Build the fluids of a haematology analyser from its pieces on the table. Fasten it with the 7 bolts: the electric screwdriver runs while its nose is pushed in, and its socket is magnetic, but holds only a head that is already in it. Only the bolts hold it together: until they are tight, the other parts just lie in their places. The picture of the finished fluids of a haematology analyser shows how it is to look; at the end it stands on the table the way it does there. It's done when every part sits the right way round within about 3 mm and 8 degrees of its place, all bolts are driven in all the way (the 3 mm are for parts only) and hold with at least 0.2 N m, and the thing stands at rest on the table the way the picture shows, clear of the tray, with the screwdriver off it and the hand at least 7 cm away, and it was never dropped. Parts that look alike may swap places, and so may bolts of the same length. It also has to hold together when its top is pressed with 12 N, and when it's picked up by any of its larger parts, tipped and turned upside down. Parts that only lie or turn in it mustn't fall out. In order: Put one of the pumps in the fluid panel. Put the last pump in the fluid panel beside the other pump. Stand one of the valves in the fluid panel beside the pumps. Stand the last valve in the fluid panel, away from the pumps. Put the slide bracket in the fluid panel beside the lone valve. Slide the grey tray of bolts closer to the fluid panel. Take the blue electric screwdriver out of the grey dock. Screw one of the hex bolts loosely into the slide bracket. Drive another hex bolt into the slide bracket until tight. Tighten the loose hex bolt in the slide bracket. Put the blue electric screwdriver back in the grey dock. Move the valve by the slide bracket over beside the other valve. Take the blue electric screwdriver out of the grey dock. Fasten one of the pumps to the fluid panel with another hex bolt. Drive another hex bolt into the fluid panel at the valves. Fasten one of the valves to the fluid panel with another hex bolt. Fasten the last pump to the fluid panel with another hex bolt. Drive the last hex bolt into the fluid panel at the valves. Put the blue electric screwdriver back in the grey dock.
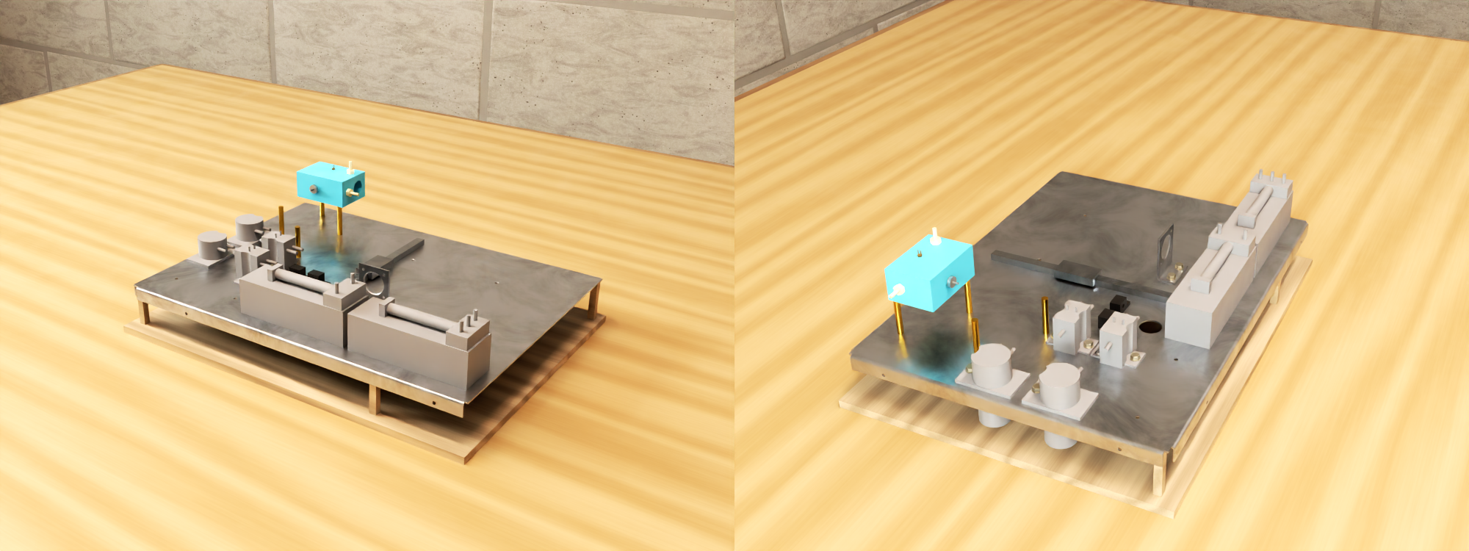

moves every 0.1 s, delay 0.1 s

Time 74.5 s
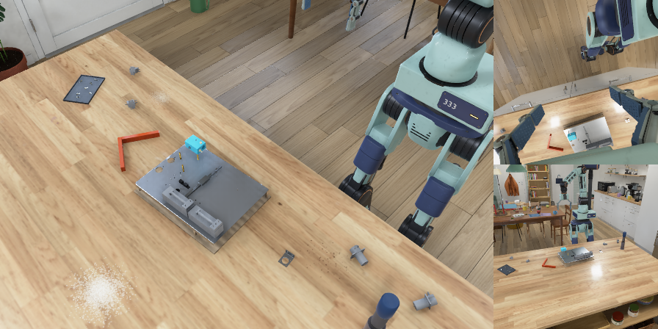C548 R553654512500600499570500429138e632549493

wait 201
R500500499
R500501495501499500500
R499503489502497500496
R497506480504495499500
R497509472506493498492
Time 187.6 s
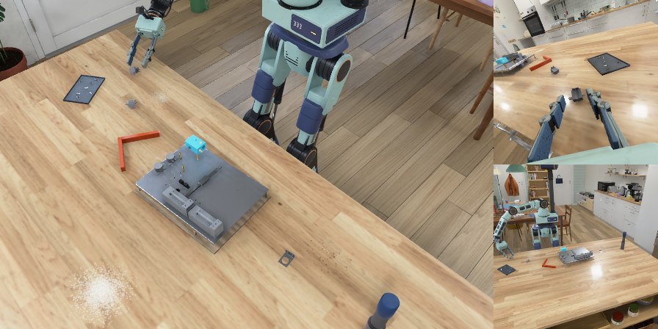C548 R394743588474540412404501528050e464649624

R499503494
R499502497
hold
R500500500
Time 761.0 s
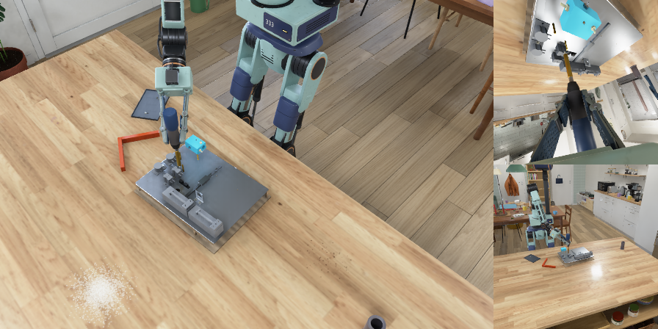C548 R451702449504549413600500504029e459587543

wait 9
R500502501
R499504501
R499505501
R500505501
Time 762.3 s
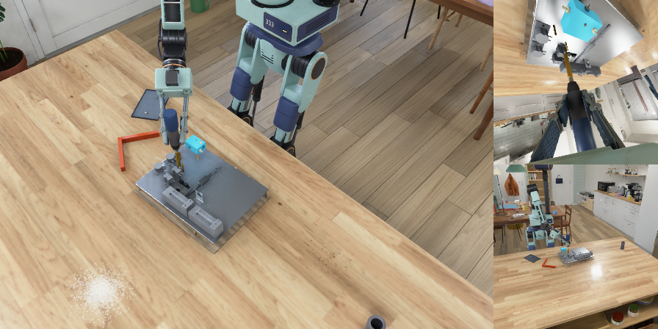C548 R451704450504549413600500504029e458588542

R501504501
R500504501
R500505501
R500505500
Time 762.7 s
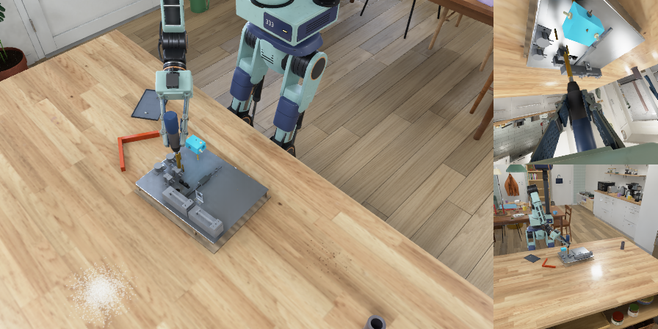C548 R451706450504549413600500504029e457590541

R500504500
R500504500
R499503500
R499503499
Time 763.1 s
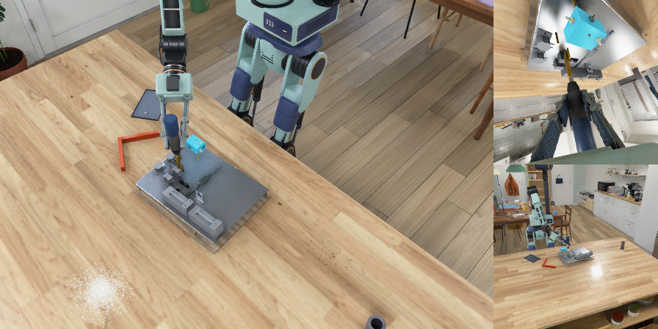C548 R451709450504549413600500504029e456592541

R500501499
R501500500
hold
R501500501
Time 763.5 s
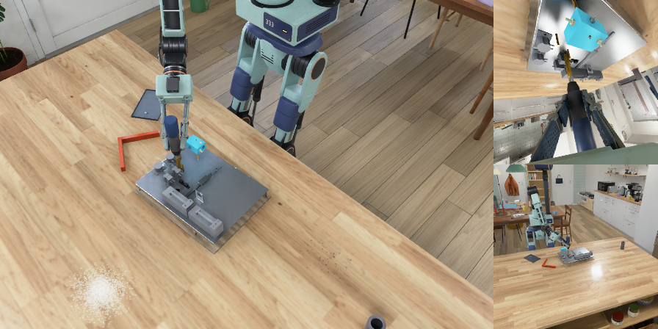C548 R451709450504549413600500504029e456592540

R500500501
hold
R499499501
R499499500
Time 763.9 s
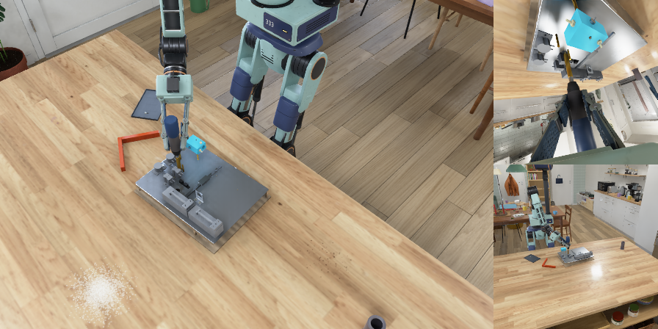C548 R451709450504549413600500504029e456592540

hold
R500499500
R501499500
R501500500
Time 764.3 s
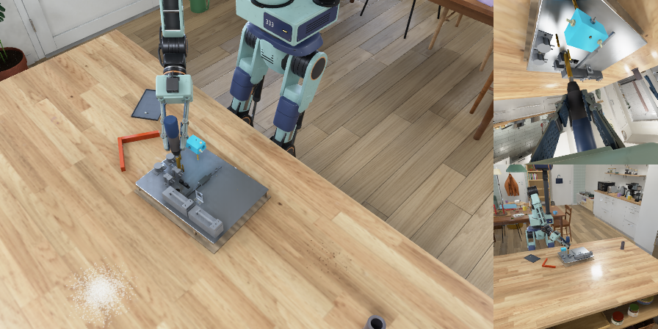C548 R451709450504549413600500504029e456592540

R501501501
R500501501
R500501501
R500501500
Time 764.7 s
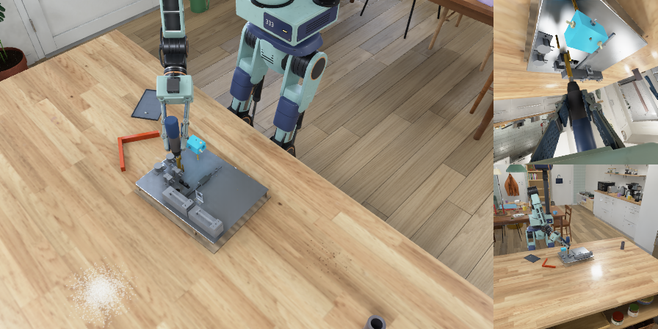C548 R451710450504549413600500504029e456593540

R500501500
R500501501
hold
hold
hold
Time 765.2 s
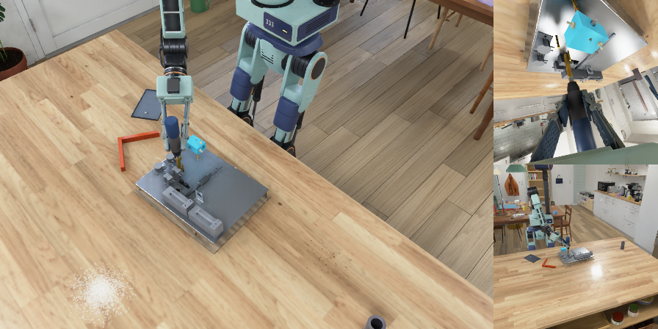C548 R451710450504549413600500504029e456593540

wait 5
R500503500
R499504500
R499505500
R500506501
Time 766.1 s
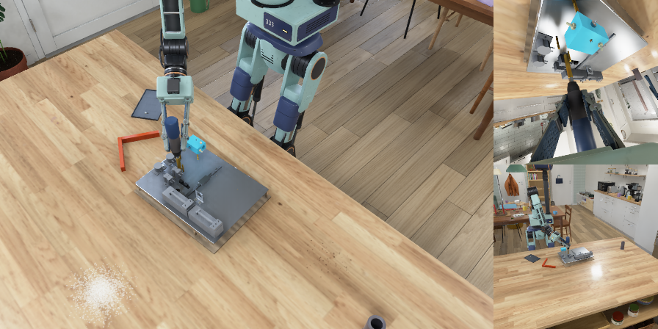C548 R451711450504549413600500504029e455594540

R500506501
hold
hold
R500505500
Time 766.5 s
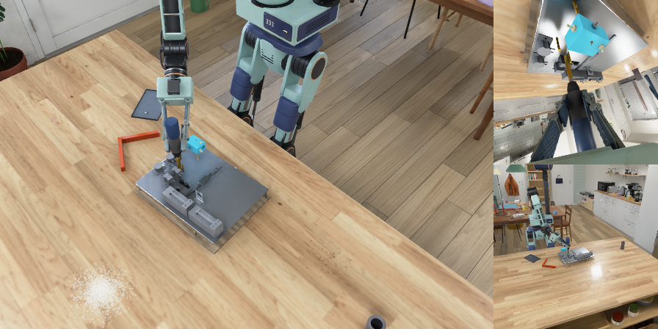C548 R451711450504548413600500505029e455594540

hold
hold
hold
hold
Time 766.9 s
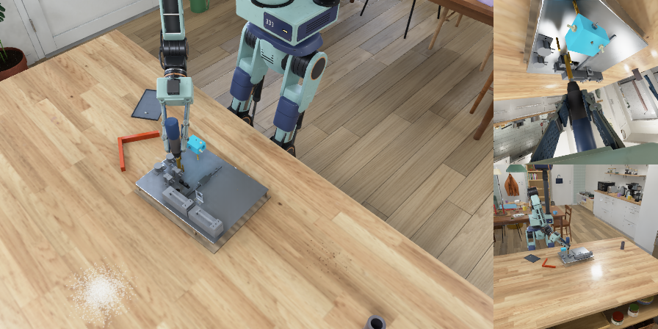C548 R451711450504549413600500504029e455594540

R500505501
R500505500
hold
hold
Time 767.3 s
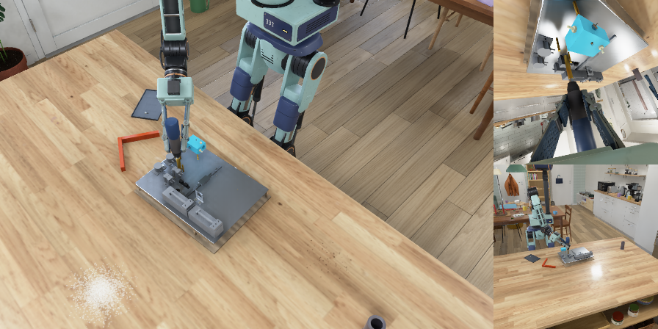C548 R451712450504549413600500504029e455595539

hold
hold
hold
R500505500
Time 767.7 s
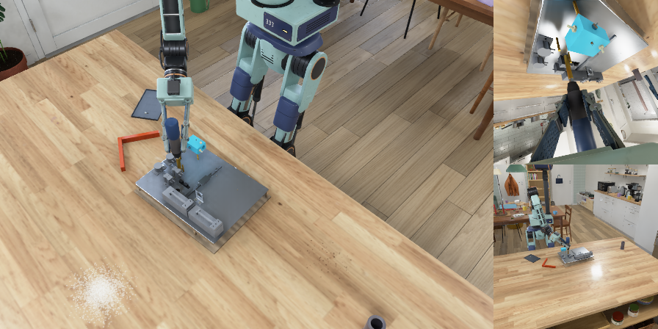C548 R451712450504548412600500504029e455595539

hold
hold
hold
hold
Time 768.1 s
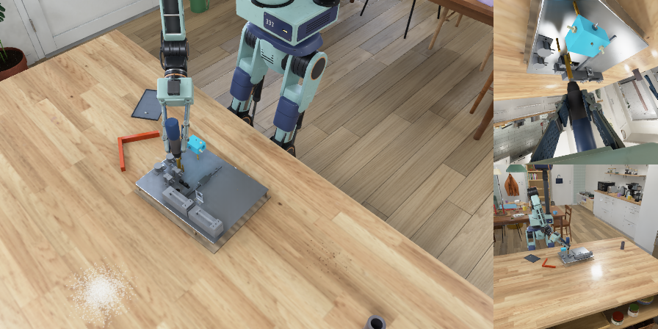C548 R451712450504548413600500504029e455595539

hold
hold
R500505501
hold
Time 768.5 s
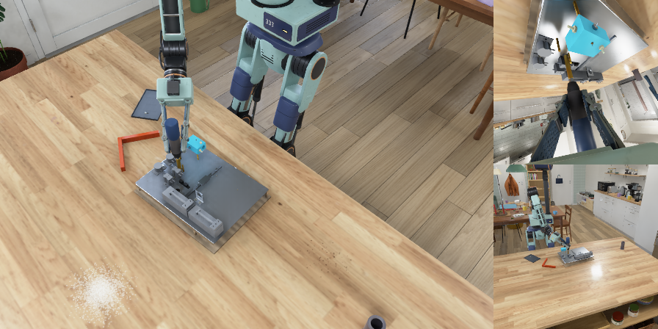C548 R451712450504549413600500505029e455595539

R500505500
hold
R500505501
R500505501
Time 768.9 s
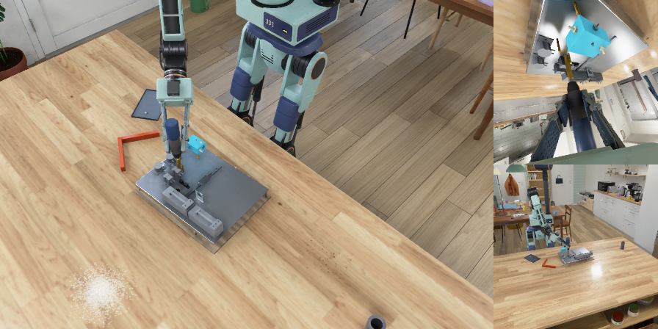C548 R451712450504549413600500505029e455595539

hold
hold
hold
hold
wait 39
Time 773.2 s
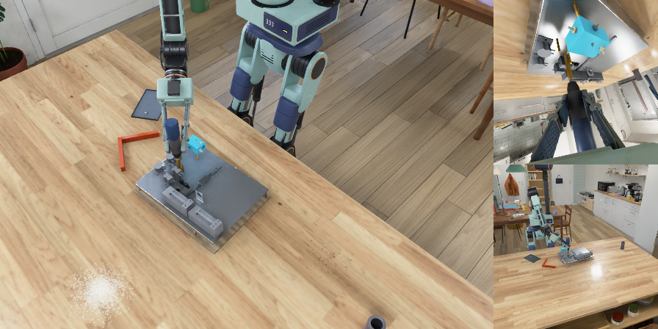C548 R451712450504548413600500504029e455595539

hold
hold
hold
hold
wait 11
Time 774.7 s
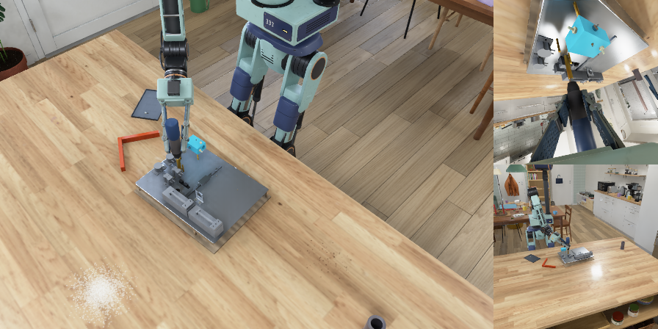C548 R451712450504548413600500504029e455595539

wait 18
R500502500
R500498500
R500493501
R500488501
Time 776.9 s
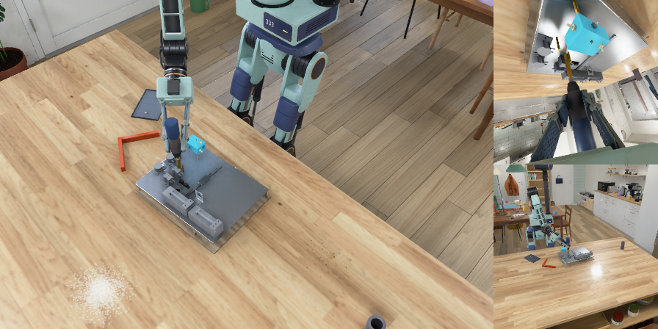C548 R451711450504549413600500504029e455594540

R500478501
R500470501
R496470503503503500500
R491472506508508499500
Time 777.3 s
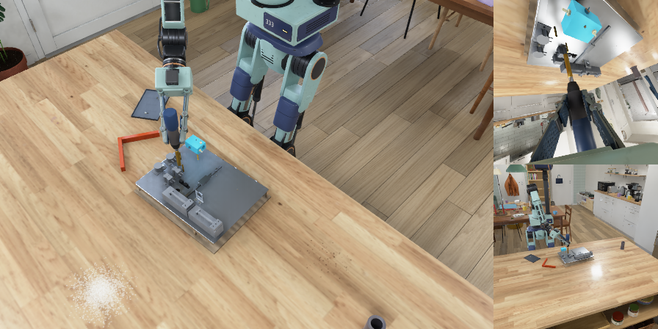C548 R450700451502551414600500502029e461584544

R486478513512514499500
R480486519516519499500
R475492524517521498500
R471495527517522497500
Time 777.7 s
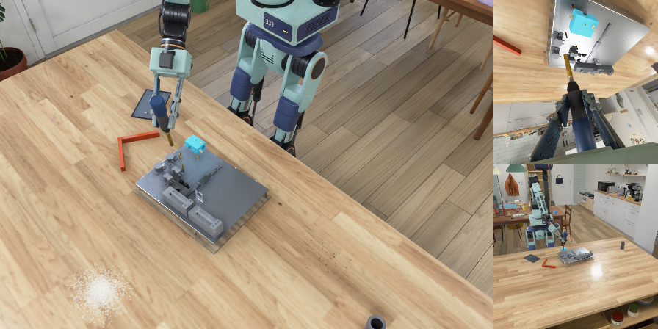C548 R442694458483570430597500476029e475570548

R470499530517522496500
R469502533516523496500
R467505535515524496500
R466507534514523496500
